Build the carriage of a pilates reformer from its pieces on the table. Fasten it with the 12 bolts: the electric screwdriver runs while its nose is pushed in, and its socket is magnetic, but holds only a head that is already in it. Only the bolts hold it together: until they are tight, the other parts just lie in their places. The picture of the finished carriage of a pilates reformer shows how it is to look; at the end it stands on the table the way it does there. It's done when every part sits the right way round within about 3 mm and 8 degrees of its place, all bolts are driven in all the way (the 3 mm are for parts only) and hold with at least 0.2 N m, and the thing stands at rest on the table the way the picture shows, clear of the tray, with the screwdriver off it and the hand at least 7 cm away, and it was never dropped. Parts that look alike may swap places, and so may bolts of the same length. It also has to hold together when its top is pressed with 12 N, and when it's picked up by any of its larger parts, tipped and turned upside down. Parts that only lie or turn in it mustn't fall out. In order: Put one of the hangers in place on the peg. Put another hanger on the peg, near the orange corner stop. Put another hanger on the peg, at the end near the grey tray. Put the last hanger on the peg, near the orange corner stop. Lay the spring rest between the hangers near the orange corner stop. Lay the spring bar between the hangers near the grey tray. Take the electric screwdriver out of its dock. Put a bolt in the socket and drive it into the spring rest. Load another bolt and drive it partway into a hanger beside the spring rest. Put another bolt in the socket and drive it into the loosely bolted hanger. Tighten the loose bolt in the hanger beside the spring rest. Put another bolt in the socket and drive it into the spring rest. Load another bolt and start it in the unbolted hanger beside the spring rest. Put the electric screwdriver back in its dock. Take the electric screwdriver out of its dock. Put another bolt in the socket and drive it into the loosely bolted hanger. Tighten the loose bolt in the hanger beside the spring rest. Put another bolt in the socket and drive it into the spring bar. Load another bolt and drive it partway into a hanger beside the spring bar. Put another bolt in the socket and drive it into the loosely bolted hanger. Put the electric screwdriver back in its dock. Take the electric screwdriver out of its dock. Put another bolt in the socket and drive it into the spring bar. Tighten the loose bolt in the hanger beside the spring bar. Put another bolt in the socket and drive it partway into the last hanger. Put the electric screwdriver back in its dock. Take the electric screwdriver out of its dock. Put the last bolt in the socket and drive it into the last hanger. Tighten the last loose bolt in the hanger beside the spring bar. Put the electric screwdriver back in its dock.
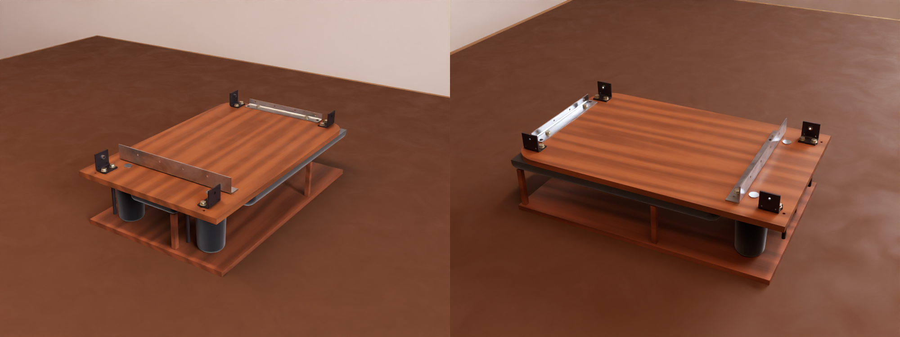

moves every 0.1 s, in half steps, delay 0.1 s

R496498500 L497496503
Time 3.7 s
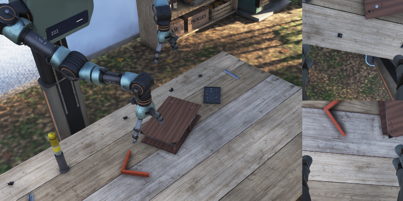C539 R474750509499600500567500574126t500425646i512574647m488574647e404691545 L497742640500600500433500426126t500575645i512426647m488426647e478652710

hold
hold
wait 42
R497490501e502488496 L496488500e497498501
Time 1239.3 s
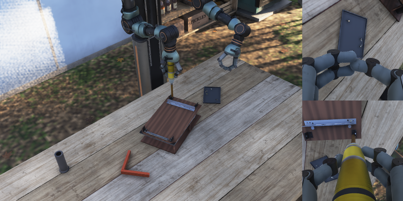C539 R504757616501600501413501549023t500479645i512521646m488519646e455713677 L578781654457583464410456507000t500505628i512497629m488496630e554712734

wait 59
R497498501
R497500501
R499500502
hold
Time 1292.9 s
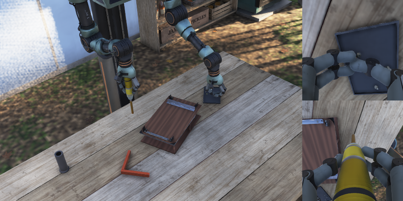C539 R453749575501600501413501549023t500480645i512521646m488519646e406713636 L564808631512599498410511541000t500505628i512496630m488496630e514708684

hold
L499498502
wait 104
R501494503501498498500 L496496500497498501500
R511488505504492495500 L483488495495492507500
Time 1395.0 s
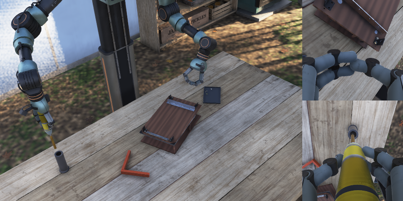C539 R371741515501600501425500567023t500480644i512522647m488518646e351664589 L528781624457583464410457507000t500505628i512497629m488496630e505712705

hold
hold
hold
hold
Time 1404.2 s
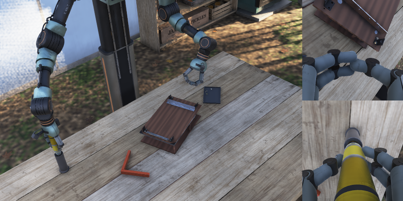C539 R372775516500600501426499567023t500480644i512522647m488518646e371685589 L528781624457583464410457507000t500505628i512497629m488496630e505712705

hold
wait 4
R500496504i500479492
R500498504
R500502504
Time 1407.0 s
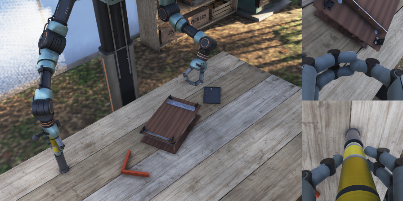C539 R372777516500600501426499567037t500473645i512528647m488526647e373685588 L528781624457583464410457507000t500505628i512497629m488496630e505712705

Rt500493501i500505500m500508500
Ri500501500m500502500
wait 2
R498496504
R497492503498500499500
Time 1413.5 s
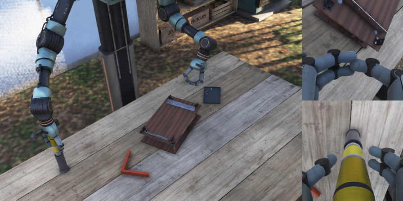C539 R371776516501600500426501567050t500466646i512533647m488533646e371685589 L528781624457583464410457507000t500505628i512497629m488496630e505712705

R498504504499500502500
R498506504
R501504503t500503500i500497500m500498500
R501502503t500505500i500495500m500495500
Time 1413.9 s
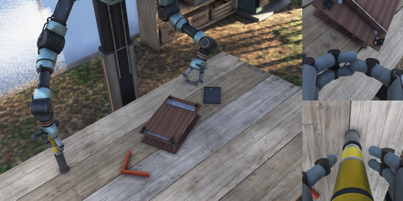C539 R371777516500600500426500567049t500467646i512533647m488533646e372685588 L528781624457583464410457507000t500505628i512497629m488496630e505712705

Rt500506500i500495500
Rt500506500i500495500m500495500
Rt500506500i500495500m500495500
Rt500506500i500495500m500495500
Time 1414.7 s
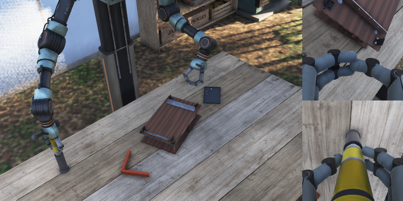C539 R371778516500600499426500567029t500476646i512521647m488521647e372685588 L528781624457583464410457507000t500505628i512497629m488496630e505712705

Rt500510497i500494498m500495499
Rt500521492i500487495m500488495
Rt500530487i500480492m500481492
Rt500529486m500481492
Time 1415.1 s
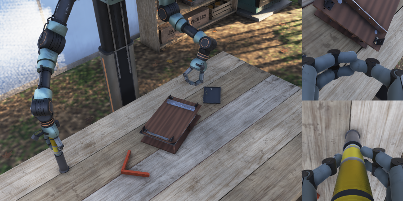C539 R371778516500600499426500567024t500478646i512519646m488519646e372685588 L528781624457583464410457507000t500505628i512497629m488496630e505712705

R498498504t500529486i500479491m500481492
hold
hold
Ri500480492
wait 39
R498490504 L508504508499508493500t500501500i500499501m500500499
R498482504 L518514514498516484500t500504501i500495501m500497500
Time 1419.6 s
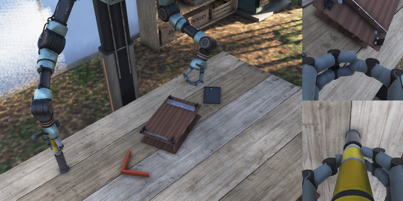C539 R371778516500600499426501567024t500478645i512519646m488519646e372685589 L528781624458583464410457507000t500505628i512497629m488496630e505712705

R498470504 L529526523499528476500t500506501i500492501m500494501
R501458503 L541538532500540468500t500506501i500493501m500494501
R504446502 L546542536499546465500
R502436501 L548542535502552464500
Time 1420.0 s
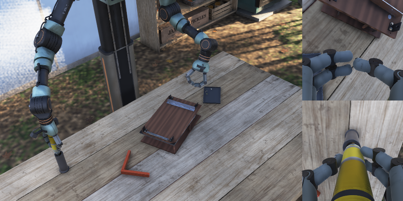C539 R370772516500600500426500567024t500478645i512519646m488519646e365683591 L535788629467591473408476530004t500511629i512490630m488490631e507712704

R501432503 L548536537503552467500
R501432503 L547534539505554467500
R501432503 L545532538508554471500
R500430504 L545532538510556472500
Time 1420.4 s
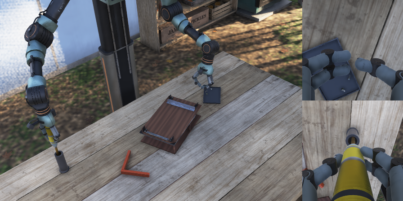C539 R371758516500600499426500567024t500478645i512519646m488519646e356675591 L546797637482597486424496565006t500512630i512489631m488489631e510711702

R500442504 L542530535508554475500
R500458504 L539528531508550480500
R501474503i500479492 L532522526509542484500
L521518522507530488500
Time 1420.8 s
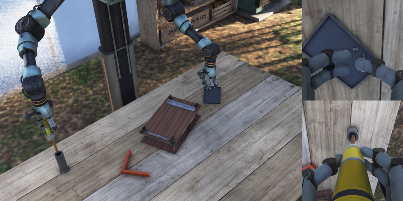C539 R371748516500600499426500567024t500478645i512519646m488519646e352669591 L555803643494600496451501587006t500512630i512489631m488489631e512710700

L510510513505514493500
hold
hold
hold
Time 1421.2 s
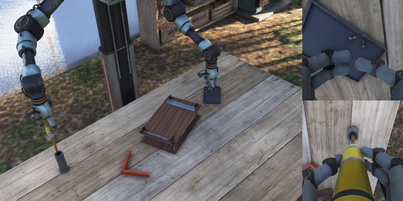C539 R371748516500600500426500567024t500478645i512520646m488519646e352668591 L558806646500600500464500593006t500512630i512489631m488489631e513710699

L499500502
hold
R500494504t500528487
hold
hold
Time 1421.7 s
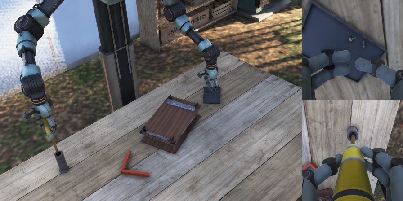C539 R371747516500600500426500567024t500478645i512520646m488519646e352668591 L558806645500600500464500593006t500512630i512489631m488489631e513710699

hold
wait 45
L499498502498504499500t500504500i500495500m500495500
L494498500494512498500t500507500i500493500m500493500
L486500497490522498500
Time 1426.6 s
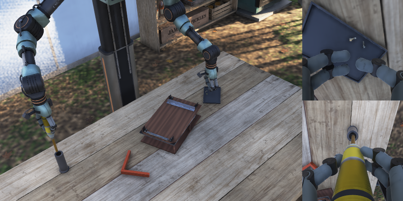C539 R371748516500600500426500567024t500478645i512520646m488519646e352668591 L557806645501600498468502595013t500516629i512486631m488486631e512710700

L481504494484536498500
L478506491480546496500
L475508492479548498500i500499500m500499500
L478508491480544501500
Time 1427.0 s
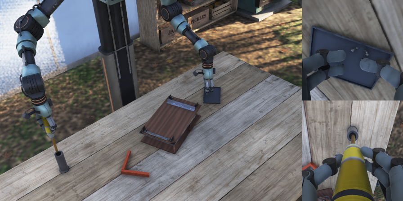C539 R371747516500600500426500567024t500478645i512520646m488519646e352668591 L552807642500599485498515599020t500519629i512482631m488482631e508712705

L485512494485534500500
L490514498489522500500
L494514500
L499516502
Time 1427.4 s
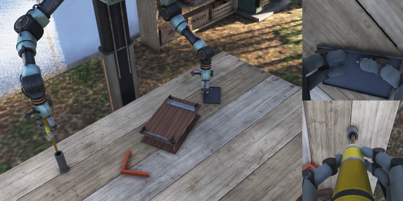C539 R371747516500600500426500567024t500478645i512520646m488519646e352668591 L550810641496597478516523596020t500519629i512482631m488482631e508712706

L504514500
L509512499
L515506500
L517500501
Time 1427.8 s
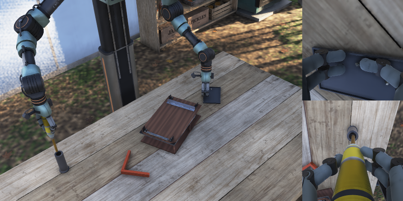C539 R371747516500600500426500567024t500478645i512520646m488519646e352668591 L551813640496597478516523596019t500518629i512482631m488482631e511711703

hold
hold
L501500503t500501501
hold
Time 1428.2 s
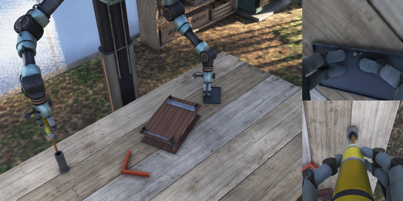C539 R371747516500600500426500567024t500478645i512520646m488519646e352668591 L552813640496597478516522596019t500518629i512482631m488482631e512711702

L501500503
hold
Lt500501501
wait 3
Lt500502502
L500494504
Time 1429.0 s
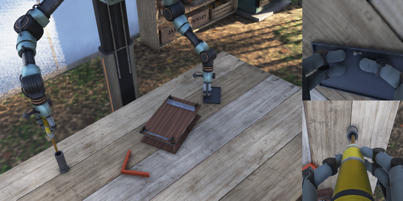C539 R371747516500600500426500567024t500478645i512520646m488519646e352668591 L552813640496597478516522596020t500519629i512482631m488482631e512711702

L497480503t500502501
L497470503500510500500t500500499
Ri500479491 L501474507502528496500t500499499
L509484510502544490500t500494499i500505500m500505500
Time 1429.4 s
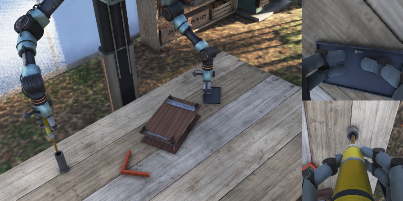C539 R371747516500600500426500567024t500478645i512520646m488519646e352668591 L552808640496598478522522595021t500520630i512482631m488482631e510711705

L513492510503554488500
L515496511503558488500i500505500m500505500
L514498512500560489500t500497500i500504500m500504500
L512498513498558488500t500497500
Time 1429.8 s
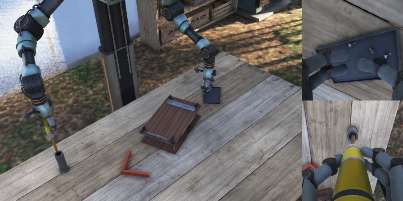C539 R371747516500600500426500567024t500478645i512520646m488519646e352668591 L555807642496598482560517578011t500515629i512487631m488487631e512711705

L513500512498554488500t500500499i500502499m500502499
L511502511498546490500t500498498i500503498m500503498
L508500508497534492500i500503499
L505500504498524495500
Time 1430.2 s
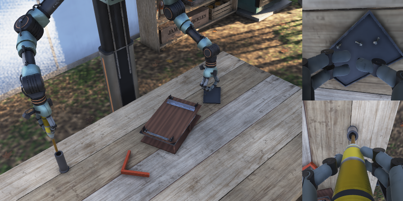C539 R371747516500600500426500567024t500478645i512520646m488519646e352668591 L557807644497598482586512550005t500513628i512490630m488490630e513711706

L503500503t500500501i500498501m500499501
Li500498501
hold
Lt500500501m500499501
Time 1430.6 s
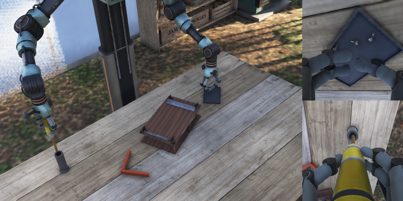C539 R371747516500600500426500567024t500478645i512520646m488519646e352668591 L558808644497598482589511544005t500512629i512490630m488490631e513711706

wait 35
Rm500481493
hold
hold
hold
hold
hold
hold
hold
hold
hold
hold
hold
hold
hold
hold
hold
L499500502500504500500
L498498504500514500500
L497498503502528501500
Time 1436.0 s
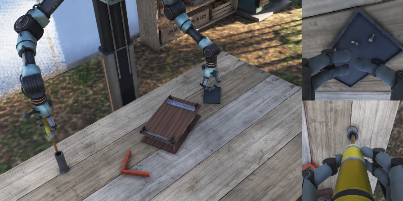C539 R371747516500600500426500567024t500478645i512520646m488519646e352668591 L557808644496598482591511539005t500512630i512490630m488489631e513711706

L496498505503546499500
L494498504503558497500
L491500505505564498500
L490500502505564498500
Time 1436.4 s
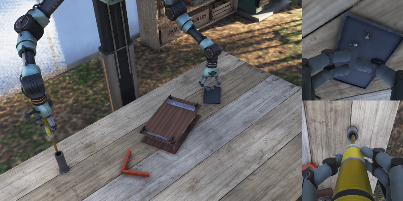C539 R371747516500600500426500567024t500478645i512520646m488519646e352668591 L556808645492599487599509507005t500512630i512490630m488489631e514710704

L492500503504562495500
L491500505504558495500
L495500502503544497500
L497500503501530498500
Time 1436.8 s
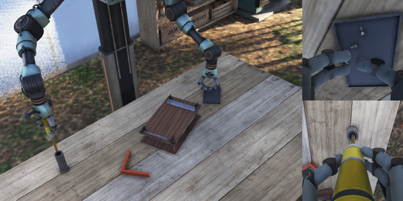C539 R371748516500600500426500567024t500478645i512520646m488519646e352668591 L554808645491599495591506460005t500512630i512490630m488489631e515710700

L497500503500516500500
L498500504
hold
hold
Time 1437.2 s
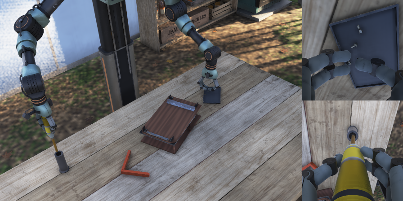C539 R371747516500600500426500567024t500478645i512520646m488519646e352668591 L554808645491599496588506454005t500512630i512490630m488489631e515710699

hold
hold
hold
hold
hold
hold
hold
hold
hold
hold
hold
hold
hold
hold
Rm500481492
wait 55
L501506507
L502518512
L504522510498498499500
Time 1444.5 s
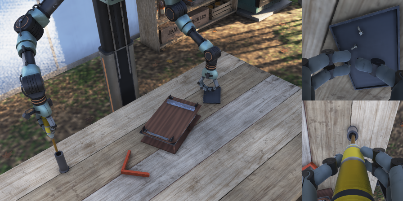C539 R371747516500600500426500567024t500478645i512520646m488519646e352668591 L554810646491599496588507454005t500512630i512490630m488489631e515710699

L503520508
L501514503
L499512502t500499500i500501500m500501500
Lt500495500i500505500m500505500
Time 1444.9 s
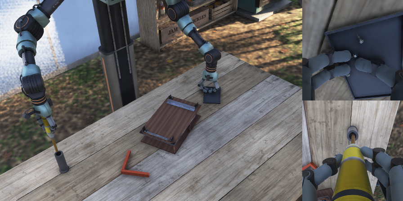C539 R371747516500600500426500567024t500478645i512520646m488519646e352668591 L555814647491599495589506455005t500512629i512490630m488490631e518708697

L498502504
Lt500496501i500504501m500505500
Lt500501500i500500501m500501499
Lt500499499i500501500m500502499
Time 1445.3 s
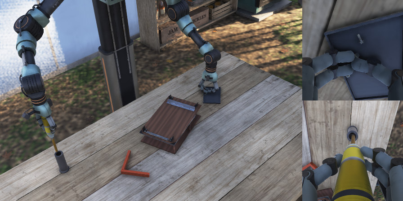C539 R371748516500600500426500567024t500478645i512520646m488519646e352668591 L554814647491599495589506455000t500507629i512495630m488495631e518708697

Lt500496498i500503499m500504498
L501502503500500500500t500495498i500503499m500504498
Lt500497499
Lt500499500i500501500m500501500
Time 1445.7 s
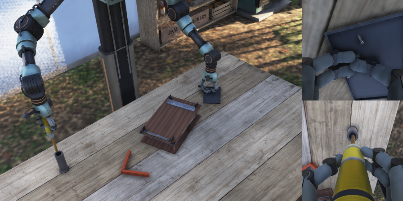C539 R371748516500600500426500567024t500478645i512520646m488519646e352668591 L554814647491600496589506455000t500505628i512495629m488496630e518708696

hold
hold
Li500502500
hold
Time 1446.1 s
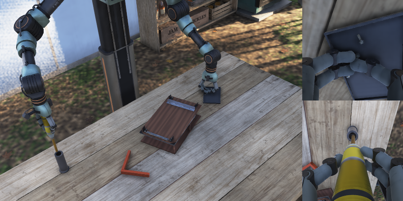C539 R371747516500600500426500567024t500478645i512520646m488519646e352668591 L554814647491600496589506455000t500505628i512495629m488496630e518708696

hold
hold
Lm500502499
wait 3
L501496503
L501490503
L499482502
L496476498
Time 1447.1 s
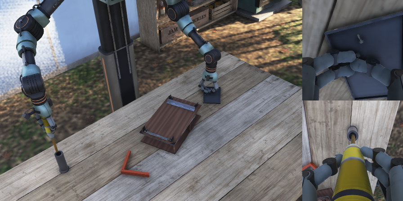C539 R371748516500600500426500567024t500478645i512520646m488519646e352668591 L555813647491599495589506455000t500505629i512496630m488496630e516709698

L494476498
L497476497
L498484499
hold
